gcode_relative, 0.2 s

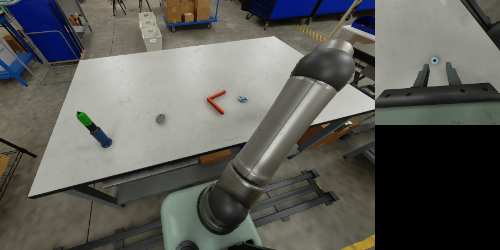R 374 -505 49, 1 0 -100, -73 68 -1, 36. Base. Camera 4 132 548, 58 -15 -80, -25 -97 0

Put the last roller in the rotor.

G91 G1 X-0.8 Y-0.9 Z-1.4 A0.0 B0.0 C-0.6 S35.9
